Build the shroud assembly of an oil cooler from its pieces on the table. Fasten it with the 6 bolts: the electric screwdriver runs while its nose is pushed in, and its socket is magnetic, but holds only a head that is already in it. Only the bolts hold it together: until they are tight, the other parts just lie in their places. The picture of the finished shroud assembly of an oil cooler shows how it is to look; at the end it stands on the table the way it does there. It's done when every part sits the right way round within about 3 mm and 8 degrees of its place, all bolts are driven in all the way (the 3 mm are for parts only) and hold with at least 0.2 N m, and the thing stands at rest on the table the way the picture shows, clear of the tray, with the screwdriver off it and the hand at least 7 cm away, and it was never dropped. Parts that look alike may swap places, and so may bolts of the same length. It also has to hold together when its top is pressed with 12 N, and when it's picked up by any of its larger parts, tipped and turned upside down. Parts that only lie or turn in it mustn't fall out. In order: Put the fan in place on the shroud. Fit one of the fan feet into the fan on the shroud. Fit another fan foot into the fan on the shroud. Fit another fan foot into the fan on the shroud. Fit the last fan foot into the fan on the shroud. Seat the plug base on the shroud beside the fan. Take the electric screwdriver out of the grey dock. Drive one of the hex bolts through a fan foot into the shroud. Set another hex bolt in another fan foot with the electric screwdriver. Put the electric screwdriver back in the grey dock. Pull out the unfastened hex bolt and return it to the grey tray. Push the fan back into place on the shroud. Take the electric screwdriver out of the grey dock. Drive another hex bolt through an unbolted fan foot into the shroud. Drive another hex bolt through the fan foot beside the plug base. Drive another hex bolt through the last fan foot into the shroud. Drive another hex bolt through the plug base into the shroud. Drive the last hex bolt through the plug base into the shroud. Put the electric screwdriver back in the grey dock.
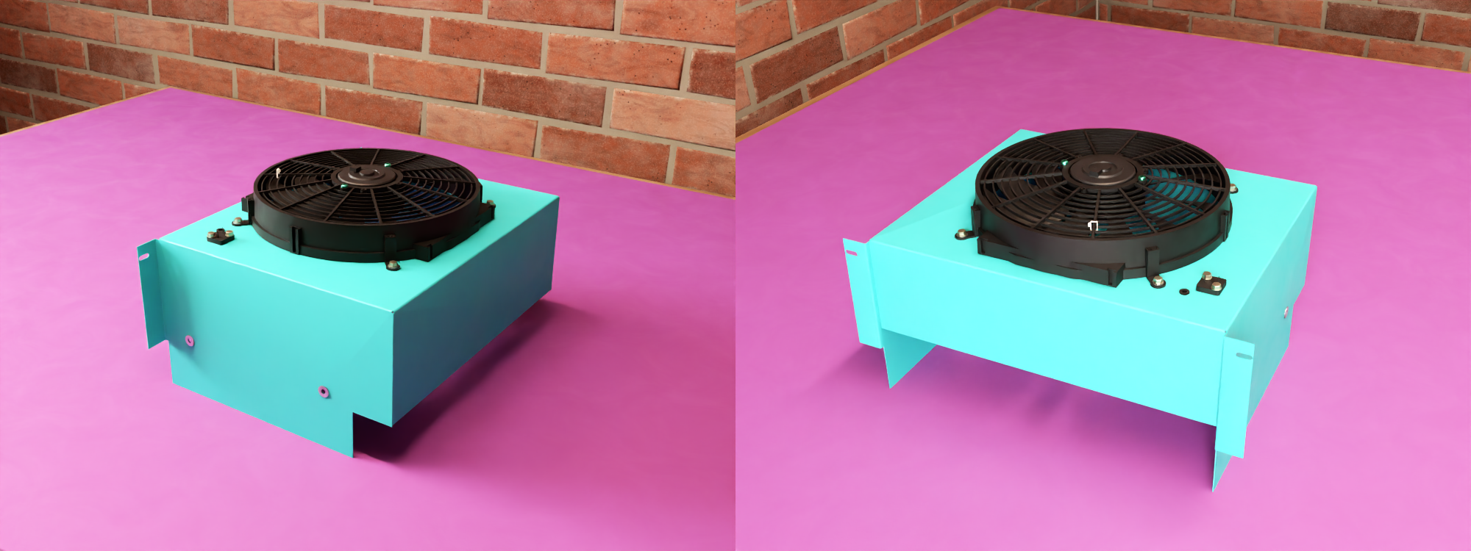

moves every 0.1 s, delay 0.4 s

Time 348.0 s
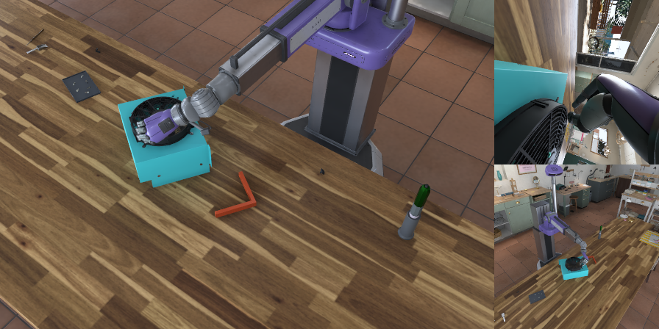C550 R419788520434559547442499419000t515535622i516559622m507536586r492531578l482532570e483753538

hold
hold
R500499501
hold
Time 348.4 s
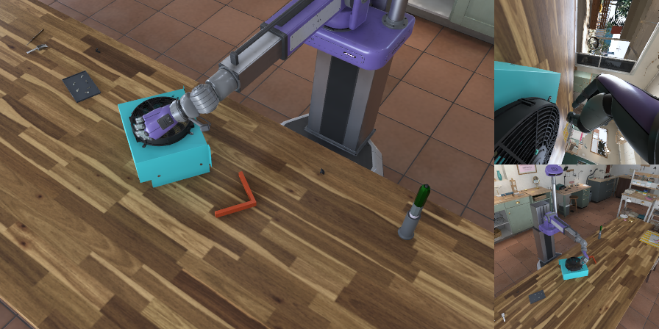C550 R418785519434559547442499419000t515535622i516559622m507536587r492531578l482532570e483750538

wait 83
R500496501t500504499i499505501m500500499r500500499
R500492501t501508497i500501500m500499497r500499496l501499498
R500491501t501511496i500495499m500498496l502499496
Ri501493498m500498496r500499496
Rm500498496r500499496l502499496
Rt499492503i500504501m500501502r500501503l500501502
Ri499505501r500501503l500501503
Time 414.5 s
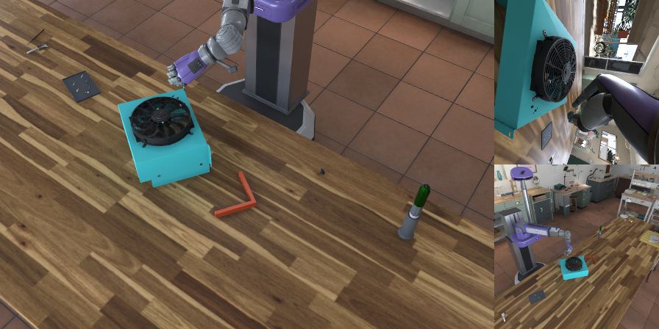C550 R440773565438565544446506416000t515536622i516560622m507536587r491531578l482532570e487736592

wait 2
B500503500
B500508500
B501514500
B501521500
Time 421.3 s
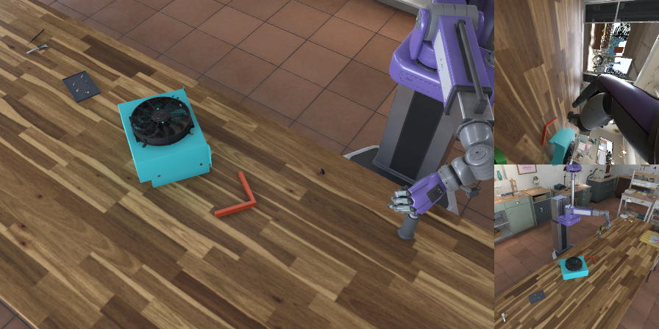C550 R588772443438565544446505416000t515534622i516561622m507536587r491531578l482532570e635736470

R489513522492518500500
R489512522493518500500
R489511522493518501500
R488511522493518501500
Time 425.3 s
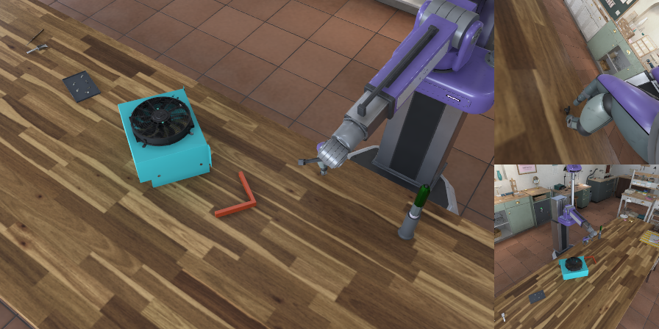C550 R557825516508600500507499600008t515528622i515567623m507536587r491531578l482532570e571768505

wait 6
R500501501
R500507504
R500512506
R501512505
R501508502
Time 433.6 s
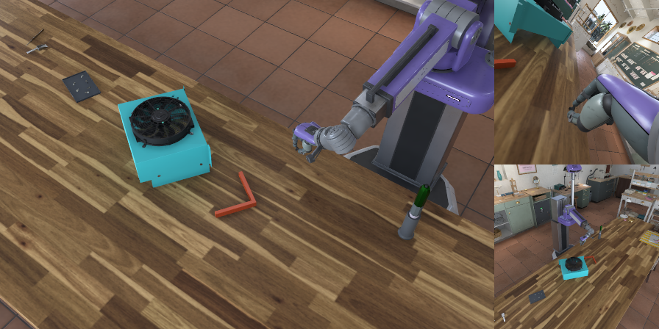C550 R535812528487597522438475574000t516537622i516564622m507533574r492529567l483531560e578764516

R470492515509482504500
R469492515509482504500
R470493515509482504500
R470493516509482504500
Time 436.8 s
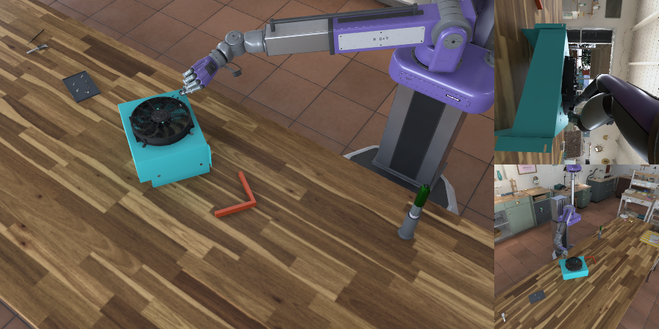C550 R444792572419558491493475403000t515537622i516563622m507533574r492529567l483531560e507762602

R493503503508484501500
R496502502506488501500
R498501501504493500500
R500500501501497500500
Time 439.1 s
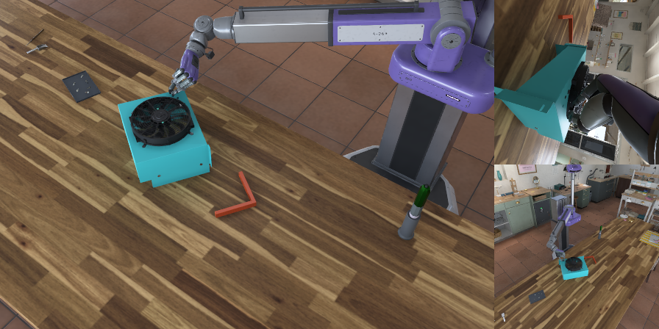C550 R436794575424558470534496406000t515537622i516563622m507533574r492529567l483531560e488759611

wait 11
R501500500
R502503500499500503500
R503506500498499506500
R503506500
R502505500500500502500
R501502500500500501500
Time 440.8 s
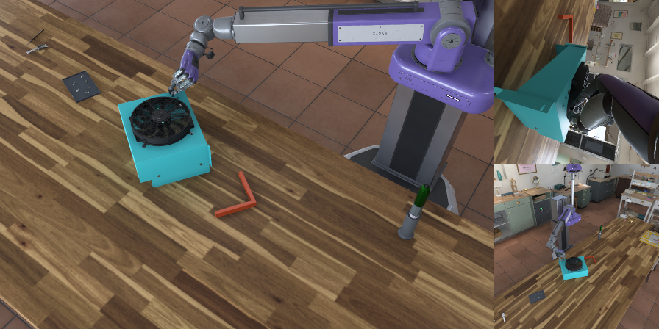C550 R436794575423557470534496406000t515537622i516563622m507533574r492529567l483531560e488761611

hold
hold
hold
hold
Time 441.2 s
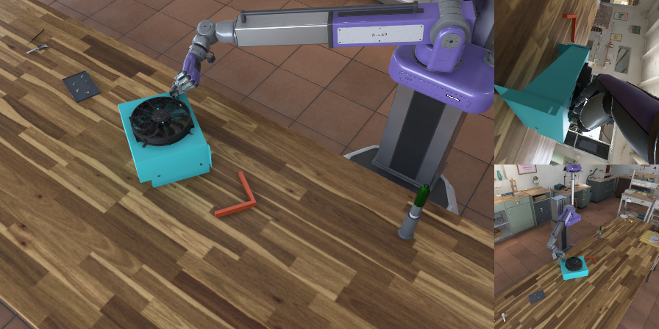C550 R437797575421553469535497406000t516537622i516563622m507533574r492529567l483531560e490764612

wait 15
R501500500
hold
R501501500
R501501500
hold
hold
R501499500
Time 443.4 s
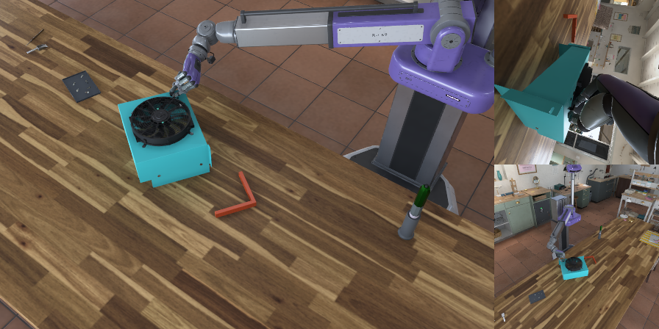C550 R437797575421553469535497406000t516537622i516563622m507533574r492529567l483531560e489764612

hold
hold
hold
hold
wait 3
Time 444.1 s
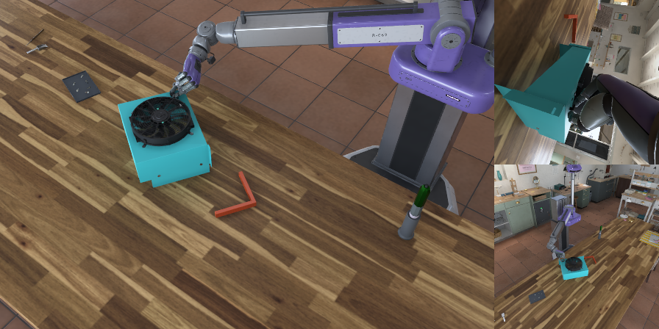C550 R437797575421553469535497406000t516537622i516563622m507533574r492529567l483531560e490765612

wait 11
R501500499
R501501499
hold
hold
hold
hold
hold
hold
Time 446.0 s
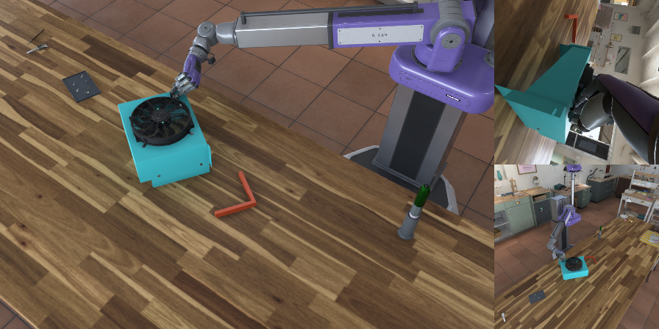C550 R437798575421553469535497406000t515537621i516563622m507533574r492529567l483531560e490765612

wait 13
Rt501505499i500496500
Rt500501500i500499500r500500499
Rt500499500i500501500r500501500
Rr499500500
Rt500499499i500501500r500500499
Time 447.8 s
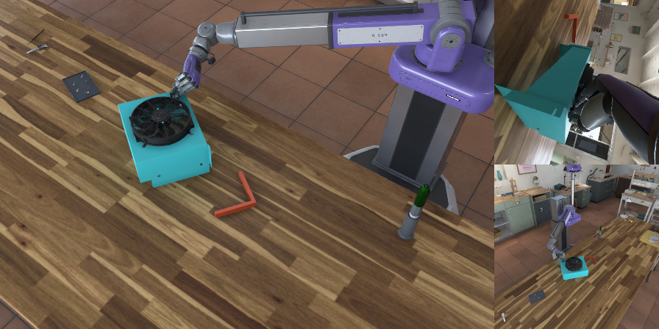C550 R437798575421553469535497406000t515537622i516563622m507533574r492529567l483531560e490765612

Ri500501500r500500499
Rt501496500i500504500
Rt501494500i500504500m500501503r500500503l500500502
Rt500494501m500500506r499501504
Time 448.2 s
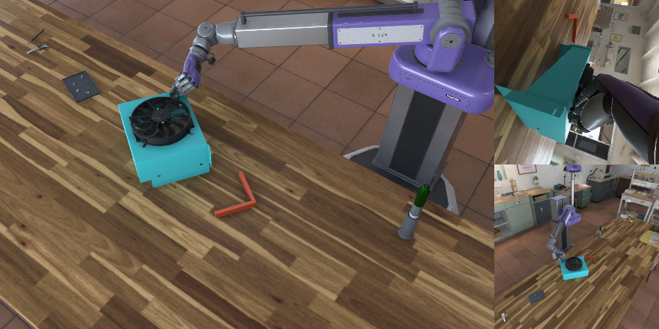C550 R437798575421553469535497406000t515535622i516565623m507533574r492530568l483531560e490765612

Rt500494501i499500500m500503509r499501507l500501508
Rm500503508r499501507l500501508
Rt501497500m499503506
Rt501499500
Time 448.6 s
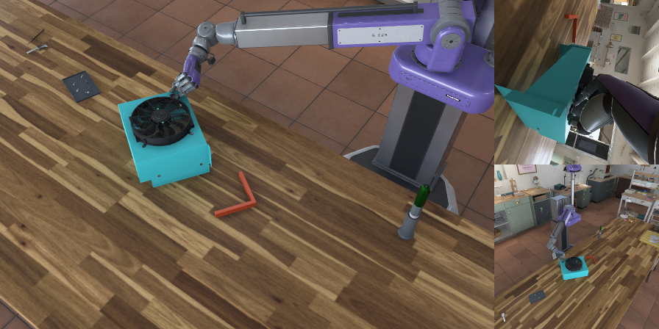C550 R437798575421553469535497406006t515530621i516568623m507533577r492530570l483531562e490765612

Rt500501500m500500502r500500501l500501502
Rt500501500m500500501
Rm500500501
R501498500l500500501
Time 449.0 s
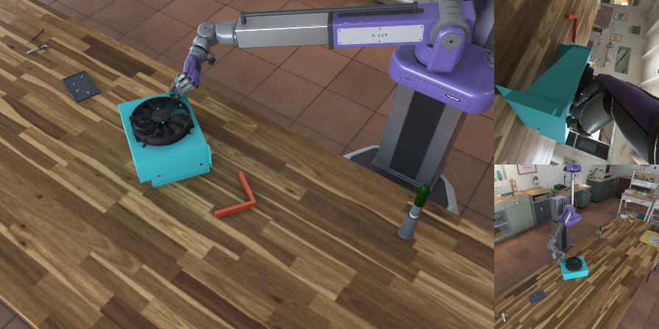C550 R437798575421553469535497406010t515527622i515568623m506536586r491531578l482532570e490765612

R501493500t501501500
R501488499
R501486499
R501487500
R501491500
hold
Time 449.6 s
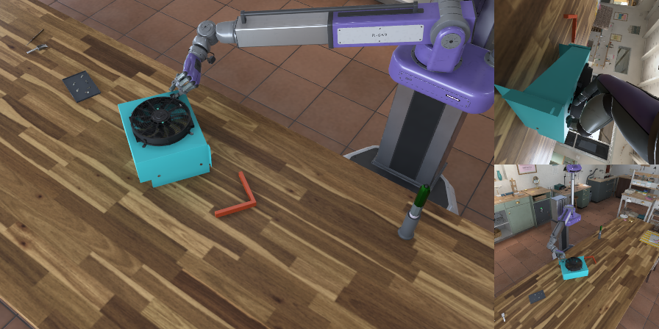C550 R437795575421553469535497406009t515528622i515568623m506536587r491531578l482532570e490763612

hold
hold
hold
hold
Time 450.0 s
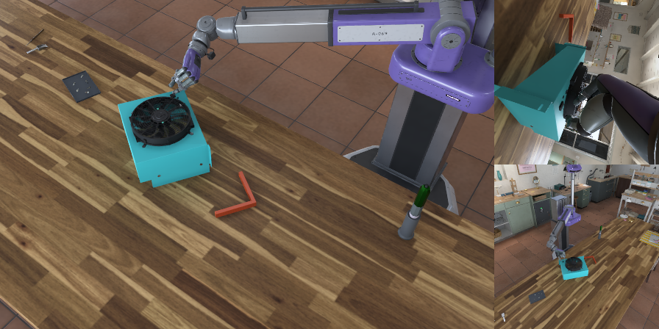C550 R437792575421553469535497406009t515528622i515568623m506536587r491531578l482532570e490760612

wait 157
Ri500499500
Rt501507495i501496500
Rt504516482i501491499
Rt505517467i502486497l499500501
Rt504510466i501490498
Rt502501480i501494499
Rt500499491i500497499l499500500
Rt500500497i501496499
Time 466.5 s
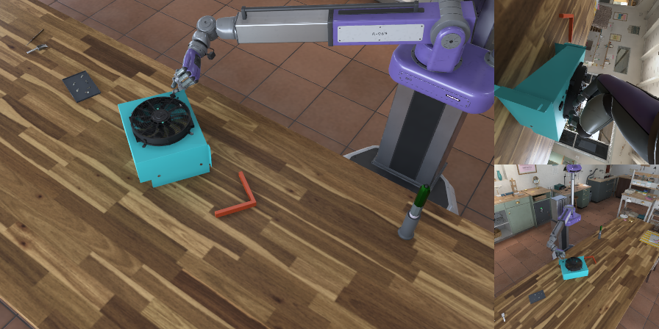C550 R437792575421553469535497406000t519544604i516559622m506536587r491531578l482532570e490760612

Rt500500498
Rt500500498
hold
Rt500500498
hold
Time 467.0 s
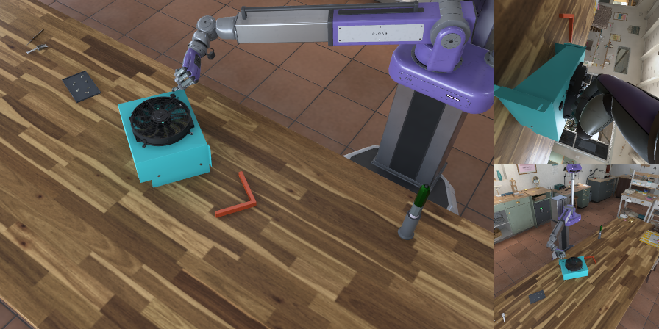C550 R437792575421553469535497406000t521545583i518551620m506536586r491531578l481532571e490760612

Rt500500498
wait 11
R503497497500500498500
R508492488500501494500
R513487478501502490500
R518484468502502486500
R521484460503503483500
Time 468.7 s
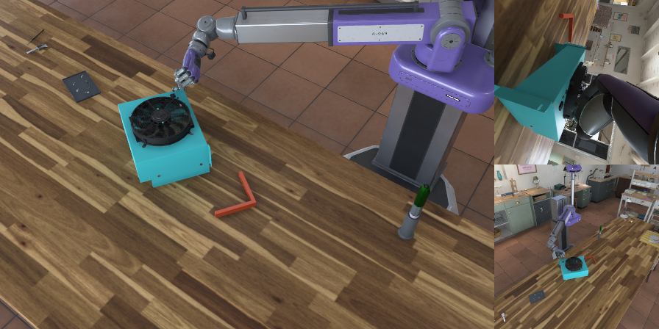C550 R437792575422554469535496406000t521544581i518550619m506536586r491531578l480532571e490760612

R520487457504504482500
R517491457504504482500
R514496457505505483500
R511501460505505483500
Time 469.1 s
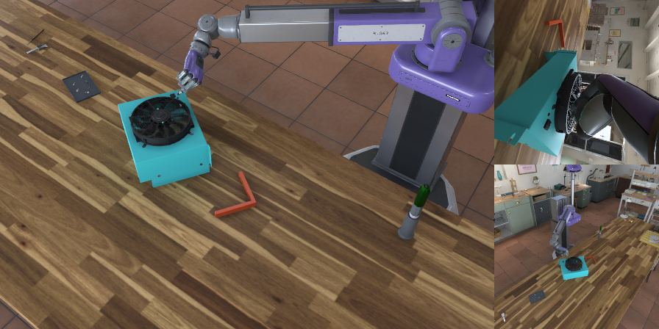C550 R444787562432568473530492405000t521544581i518550619m506536586r491531578l480532571e492750599

R509504463505505483500
R506507470504505484500
R503508480504504487500
R501506490503503491500
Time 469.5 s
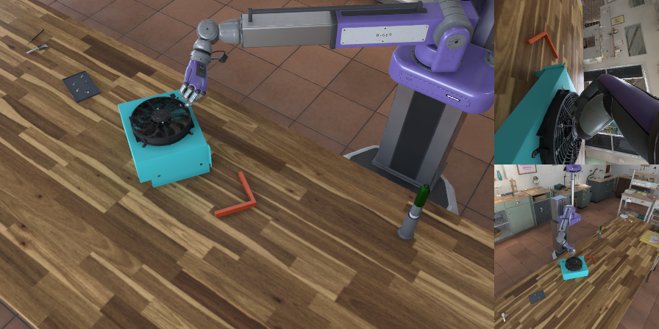C550 R450786545450585482521492403000t521544581i518550619m506536586r491531578l480532571e492743581

R501503496
hold
hold
hold
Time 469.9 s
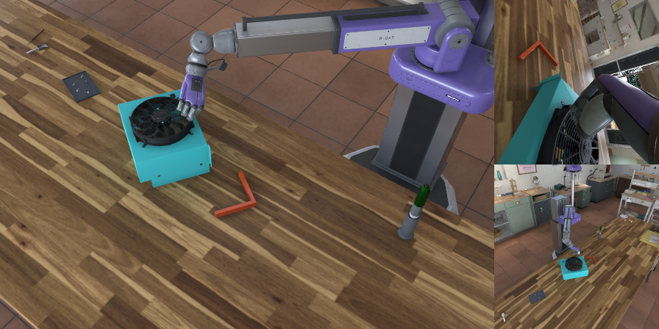C550 R452790536467594490514494401000t521544581i518550619m506536586r491531578l480532571e487742570

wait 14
R502505500
R502512500
R501512499
R500507498499500499500
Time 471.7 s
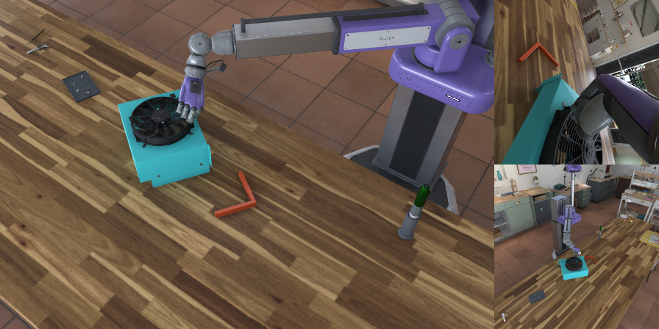C550 R452790536467594490514494401000t521544581i518550619m506536586r491531578l480532571e487742570

R500502498
R500500499500500500500
R501499500
hold
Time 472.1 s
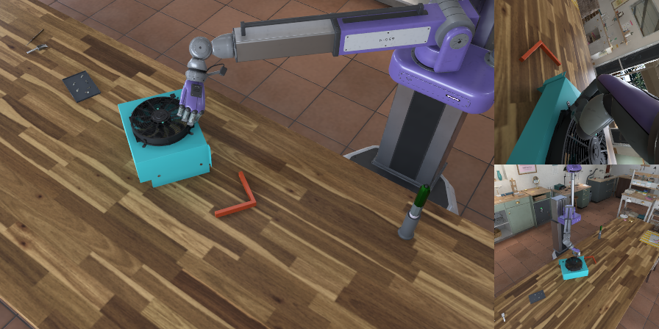C550 R452794535467594490514494401000t521544581i518550619m506536586r491531578l480532571e487746570

hold
hold
hold
hold
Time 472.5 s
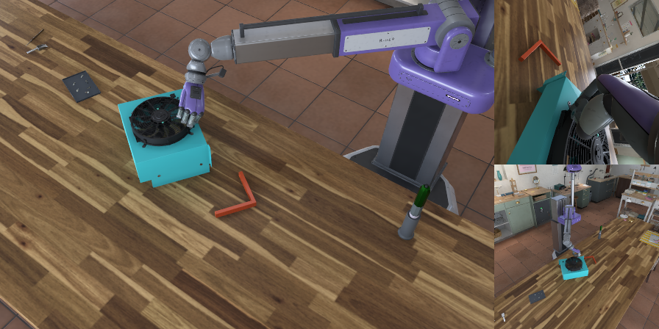C550 R452795535468594490514494401000t521544581i518550619m506536586r491531578l480532571e487747570

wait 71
R500499499
hold
R500499499
R500499499
hold
hold
R501499500
hold
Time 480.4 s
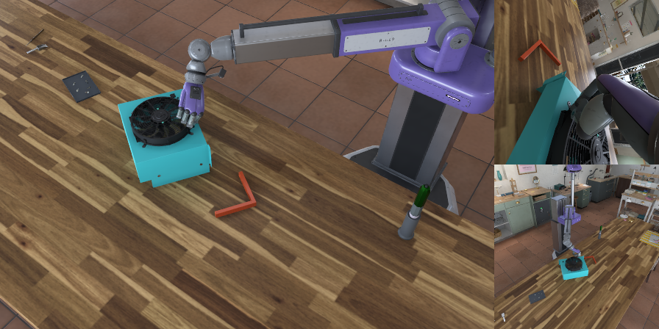C550 R452795535468594490514494401000t521544581i518550619m506536586r491531578l480532571e486747569

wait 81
R501499499
hold
hold
hold
hold
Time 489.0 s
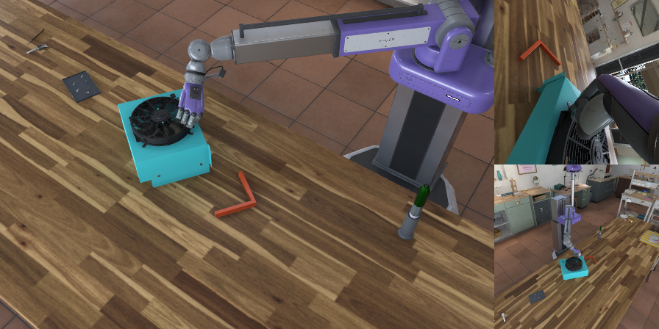C550 R452795534468594490514494401000t521544581i518550619m506536586r491531578l480532571e486747569

Ri499501500
hold
hold
hold
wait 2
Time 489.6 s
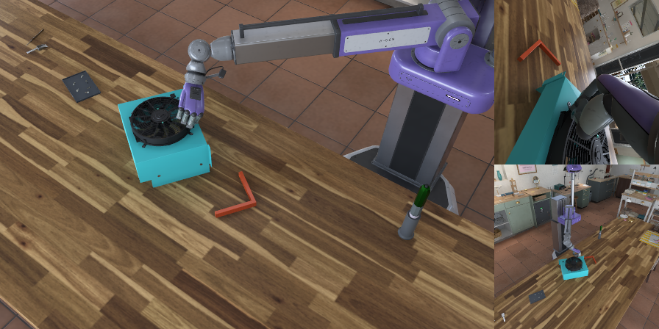C550 R452795534468594490514494401000t521544581i518549619m506536586r491531578l480532571e486747569

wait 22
Ri499501500
hold
hold
hold
hold
hold
hold
hold
hold
hold
hold
hold
hold
hold
Ri500501500
hold
hold
hold
hold
hold
hold
hold
hold
hold
hold
hold
hold
hold
Ri499501500
hold
hold
hold
hold
hold
R501499501
R502499502
R502497502
R503494502i500499500
R504488500
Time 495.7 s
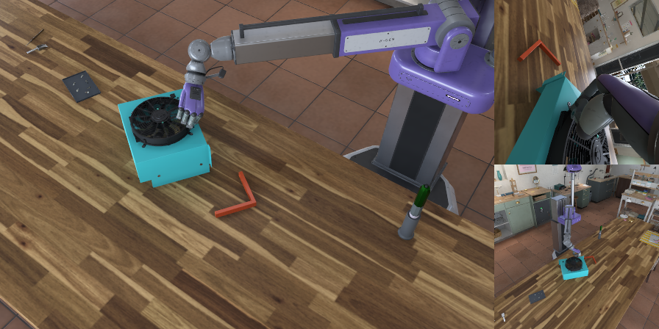C550 R452795534468594490514494401000t521544581i518550619m506536586r491531578l480532571e486747569

R505482499
R504483498
hold
hold
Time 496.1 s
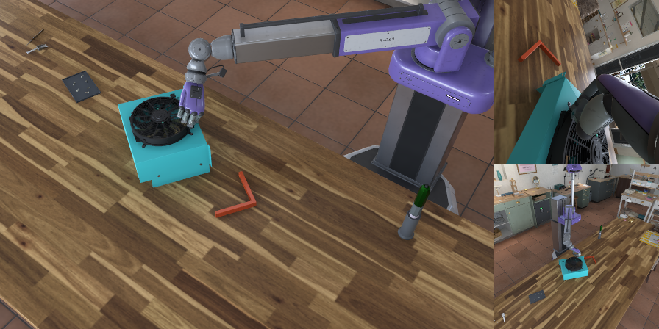C550 R453794535468594490514494401000t521544581i518550619m506536586r491531578l480532571e487745569

hold
hold
hold
hold
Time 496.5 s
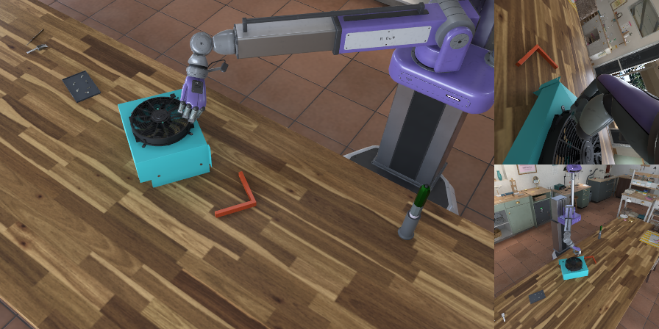C550 R454789534468594490514494401000t521544581i518550619m506536586r491531578l480532571e488741569

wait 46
R501497500
R501489500
R501480500
R501476500
R500478500
R500486500
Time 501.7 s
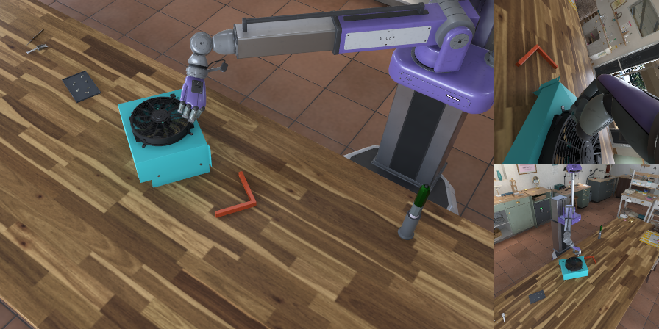C550 R454787534468594490514494401000t521544581i518550619m506536586r491531578l480532571e488740569

hold
R501498501
hold
hold
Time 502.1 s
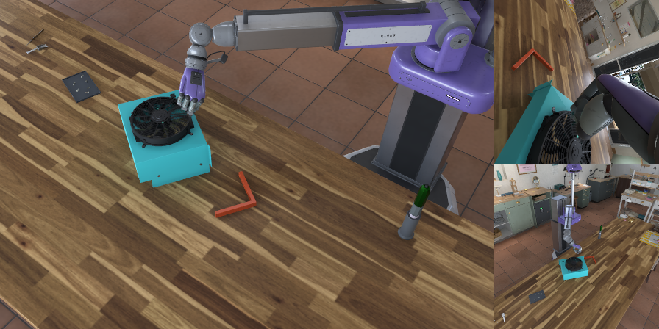C550 R453779534468594490514494401000t521544581i518550619m506536586r491531578l480532571e488733569

hold
B500497500
B500491500
B500483500
B500475500
B500468500
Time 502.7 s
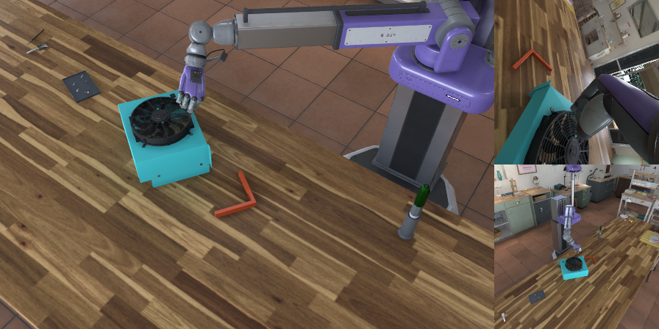C550 R453779534468594490514494401000t521544581i518550619m506536586r491531578l480532571e488733569

B500461500
B500455500
B500449500
B500444500
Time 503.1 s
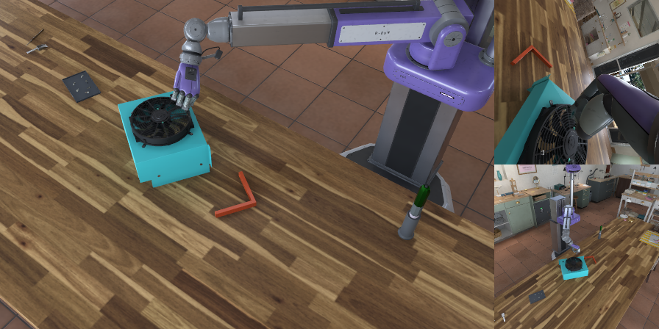C550 R447779539468594490514494401000t521544581i518550619m506536586r491531578l480532571e479733575

B500439500
B500434500
B501431500
B501430500
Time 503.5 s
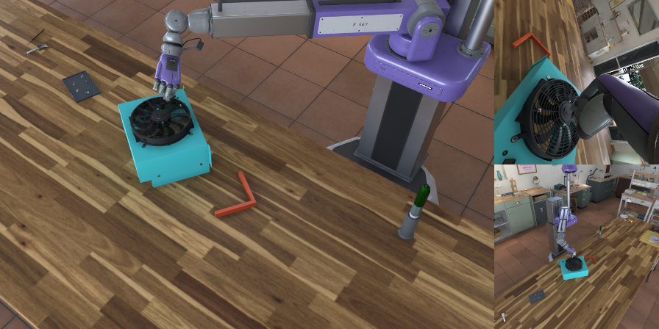C550 R430779552468594490514494401000t521544581i518550619m506536586r491531578l480532571e462733588

B500430500
B500428500
B500429499
B500430499
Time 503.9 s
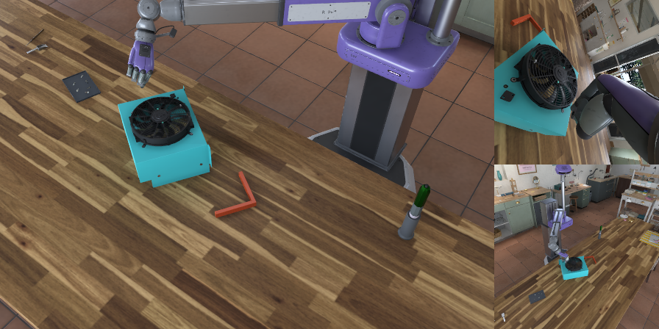C550 R407779569468594490514494401000t521544581i518550619m506536586r491531578l480532571e438733606

B500433500
B500436500
B500439500
B500444500
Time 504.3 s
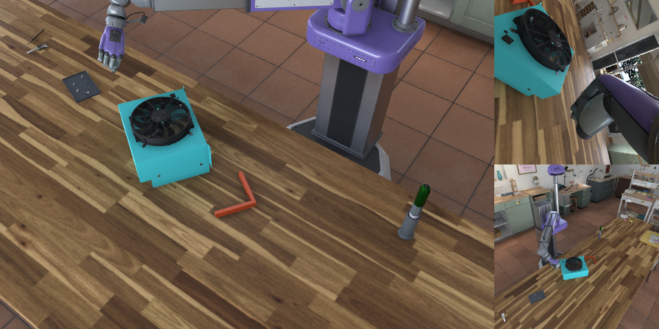C550 R382779588468594490513494401000t521544581i518550619m506536586r491531578l480532571e413733624

B500450500
B500456500
B500462500
B500469500
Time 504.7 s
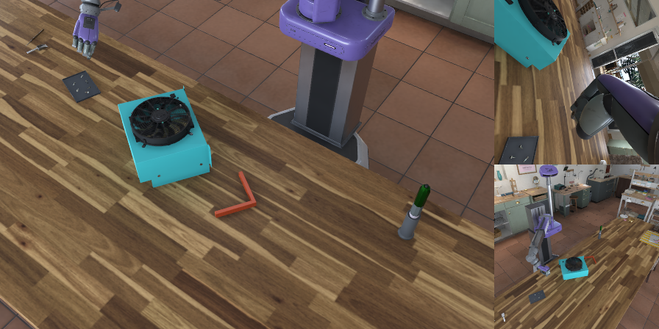C550 R360779604468594490514494401000t521544581i518550619m506536586r491531578l480532571e392733640

B500477500
B500484500
B500492500
hold
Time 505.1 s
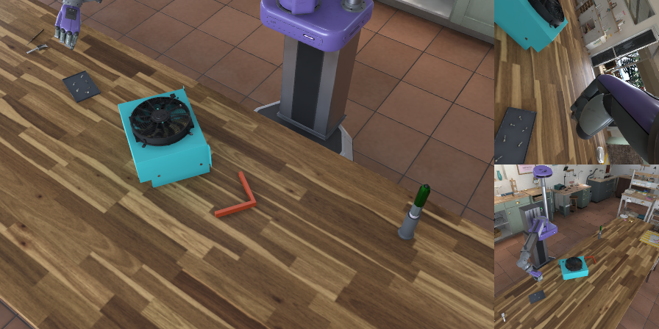C550 R345779615468594490514494401000t521544581i518550619m506536586r491531578l480532571e379733650

hold
hold
hold
hold
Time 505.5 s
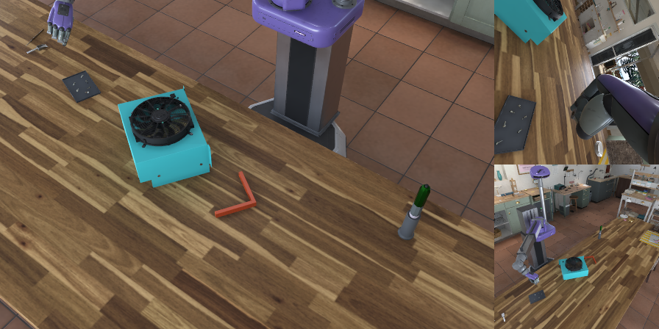C550 R340779618468594490514494401000t521544581i518550619m506536586r491531578l480532571e375733653

hold
hold
hold
hold
